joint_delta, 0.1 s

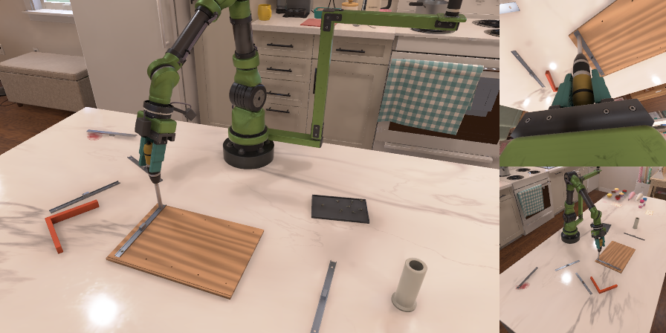R joints 21 3 1 124 -13 39 -4, 355 -132 156, 31 -14 -94, 39 92 -1, 34. Camera 988 351 632, -79 -28 -54, -33 95 -1

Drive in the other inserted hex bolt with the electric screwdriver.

R500504500504502491504491
